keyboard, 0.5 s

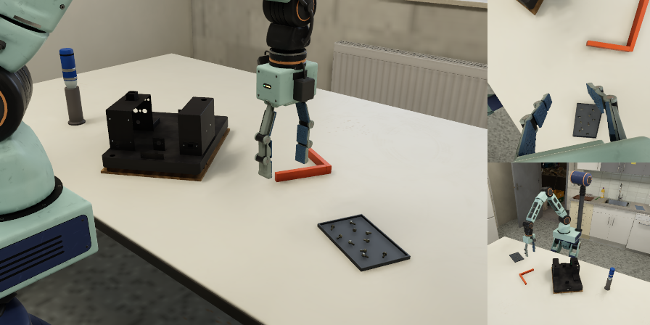R 74 404 880, 0 100 0, 75 0 66, 85. Base. Camera 514, 0 42 91, 100 0 0

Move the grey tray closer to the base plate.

> d87 f17 s69 e13 z19
